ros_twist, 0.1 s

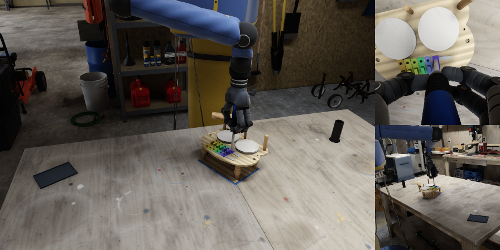R 621 234 194, 7 -1 -100, 74 67 5, 10, tips 0 -19 157, 15 14 159, -15 13 158. Base. Camera 1640 344 793, -83 -24 -50, -28 96 0

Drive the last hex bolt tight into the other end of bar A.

twist: {linear: {x: -0.007, y: -0.012, z: 0.009}, angular: {x: 0.00, y: 0.00, z: 0.00}}
gripper: {position: 0.001}
thumb: {thumb_x: 0.000, thumb_y: 0.000, thumb_z: 0.000}
index: {index_x: 0.000, index_y: 0.000, index_z: 0.000}
middle: {middle_x: 0.000, middle_y: 0.000, middle_z: 0.000}
cmd_vel: {linear: {x: 0.000, y: 0.000}, angular: {z: 0.00}}
